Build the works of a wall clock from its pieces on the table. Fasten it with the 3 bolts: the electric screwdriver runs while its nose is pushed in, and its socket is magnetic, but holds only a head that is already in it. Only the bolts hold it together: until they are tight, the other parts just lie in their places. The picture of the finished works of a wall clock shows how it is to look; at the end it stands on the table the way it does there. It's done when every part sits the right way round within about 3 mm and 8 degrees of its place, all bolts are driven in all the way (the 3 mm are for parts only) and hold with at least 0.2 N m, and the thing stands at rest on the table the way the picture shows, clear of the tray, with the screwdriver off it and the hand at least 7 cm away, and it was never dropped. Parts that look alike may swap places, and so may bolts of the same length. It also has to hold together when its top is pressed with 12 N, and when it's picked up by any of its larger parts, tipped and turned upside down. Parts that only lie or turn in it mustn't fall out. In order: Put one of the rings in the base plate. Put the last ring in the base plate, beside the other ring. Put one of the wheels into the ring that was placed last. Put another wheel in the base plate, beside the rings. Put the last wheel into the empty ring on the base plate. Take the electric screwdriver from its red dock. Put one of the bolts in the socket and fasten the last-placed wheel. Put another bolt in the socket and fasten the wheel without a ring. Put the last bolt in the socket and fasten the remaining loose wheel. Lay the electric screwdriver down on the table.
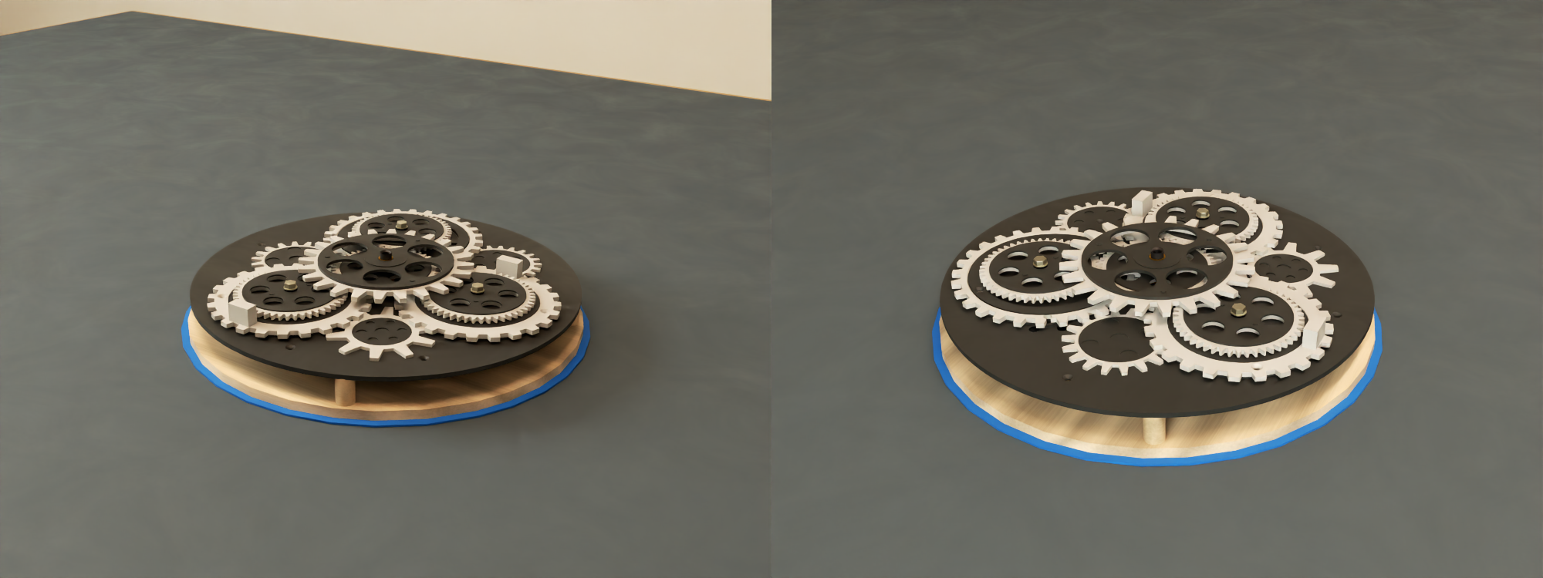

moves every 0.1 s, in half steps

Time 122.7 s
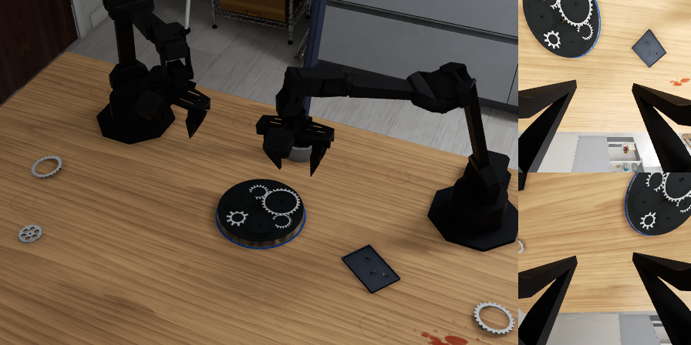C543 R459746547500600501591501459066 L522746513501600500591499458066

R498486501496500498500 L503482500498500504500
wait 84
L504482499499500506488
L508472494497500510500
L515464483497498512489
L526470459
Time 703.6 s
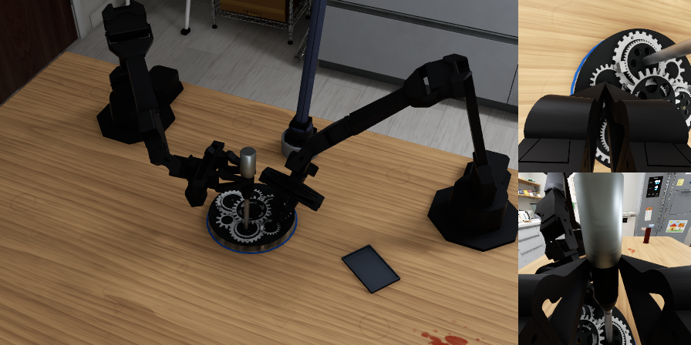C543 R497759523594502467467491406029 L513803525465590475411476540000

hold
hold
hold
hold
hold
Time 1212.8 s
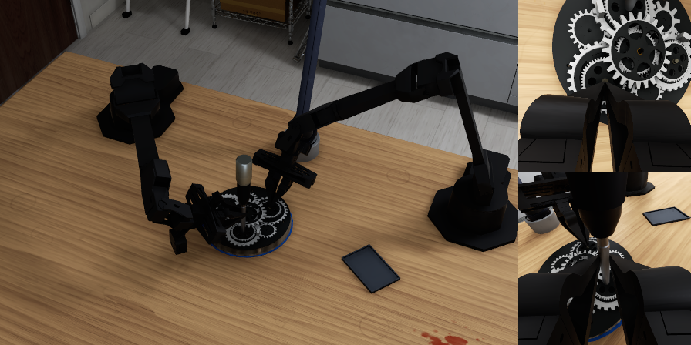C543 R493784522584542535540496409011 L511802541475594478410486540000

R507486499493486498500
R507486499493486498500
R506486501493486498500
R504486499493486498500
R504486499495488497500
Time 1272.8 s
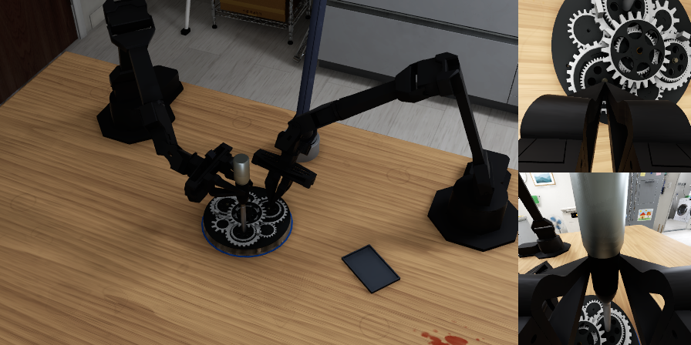C543 R493763517582511444444497417029 L511802541475594478410485540000

hold
hold
hold
hold
hold
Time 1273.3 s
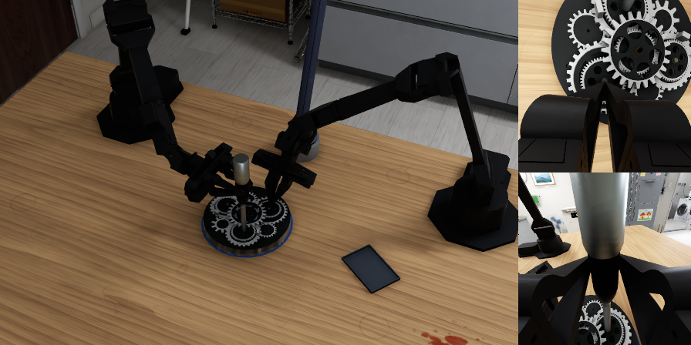C543 R493763517582511444444497417029 L511802541475594478410485540000

hold
hold
hold
hold
hold
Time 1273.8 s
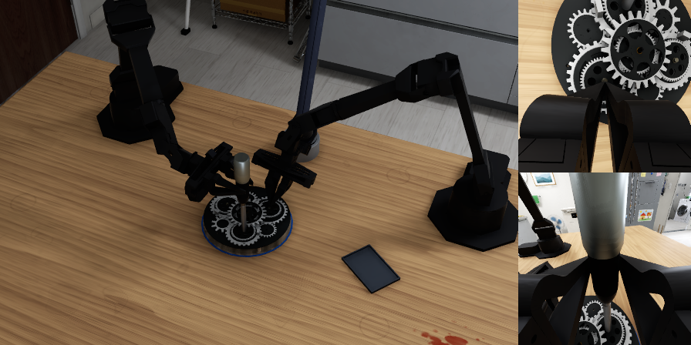C543 R494763518582511445445496417029 L511801541475594478410485540000

hold
hold
hold
hold
hold
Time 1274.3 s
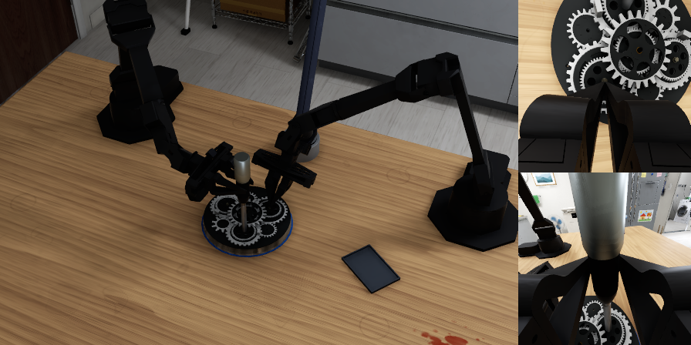C543 R494762518583511445445496417029 L511801541475594478410485540000

hold
hold
hold
hold
hold
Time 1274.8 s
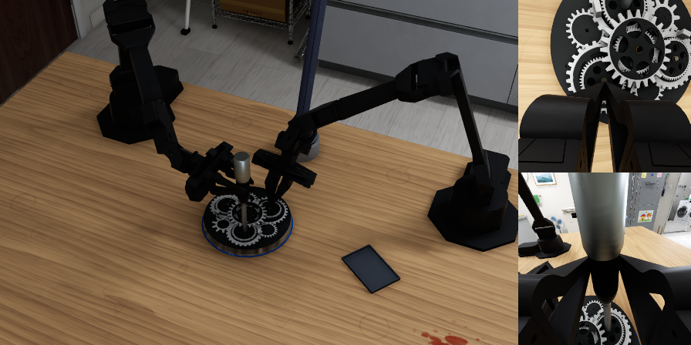C543 R494762518583511445445495417029 L511801541475594478410485540000

hold
hold
hold
hold
hold
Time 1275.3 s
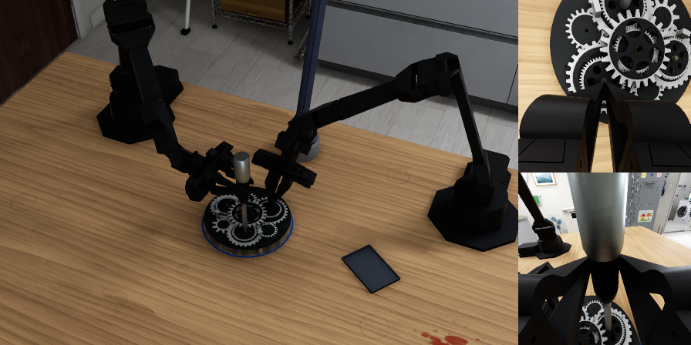C543 R494762518583511445445496417029 L511801541475594478410485540000

hold
hold
hold
hold
hold
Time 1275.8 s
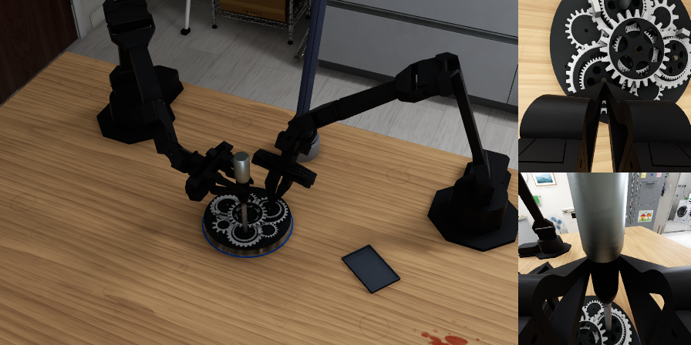C543 R494762518582511444445496417029 L511801541475594478410485540000

hold
hold
hold
hold
R515456516479494506500
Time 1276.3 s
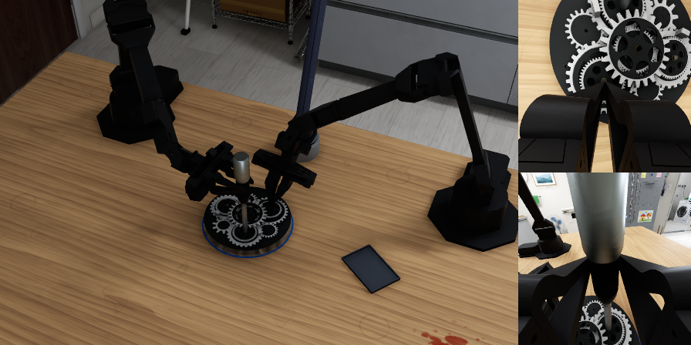C543 R494762518582511444445496417029 L511802541475594478410485540000

R515456516478496507500
R515456519478496510500
R517456522476498514500
R518454526473498514500
R517454528472496512500
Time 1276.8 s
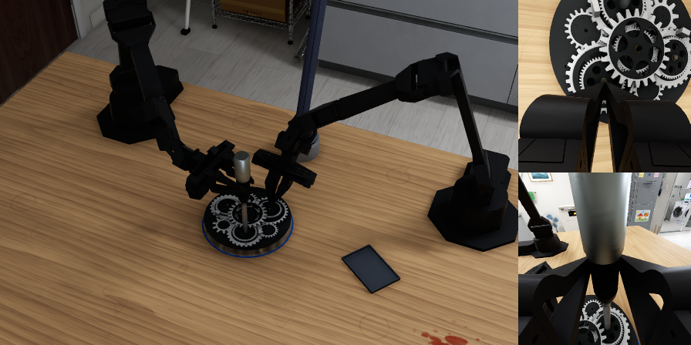C543 R494762518581513442443493418029 L511801541475594478410485540000

R515454529471494508500
R511456530469494507500
R510462528470494504500
R508472527
R510482525474492503500
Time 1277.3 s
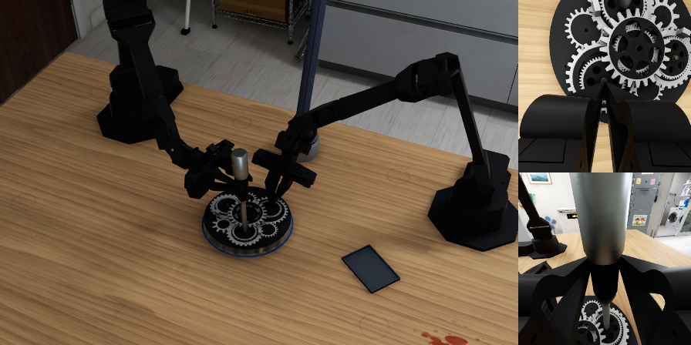C543 R493762520580509440441490420029 L511801541475594478410485540000

R512492521
R512496521477492503500
R511498520478492502500
R511498520481492502500
hold
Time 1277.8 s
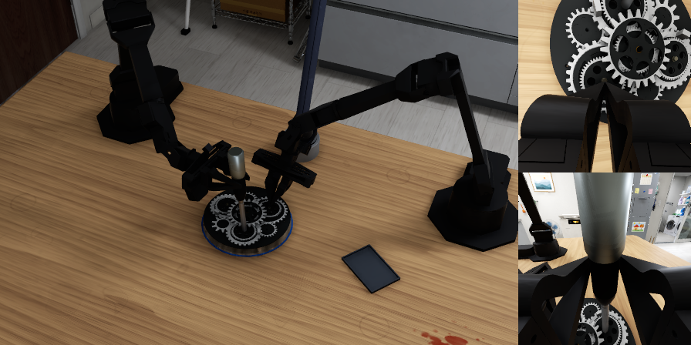C543 R491761520580503440441489420030 L511801541475594478410485540000

hold
hold
R518496519
hold
hold
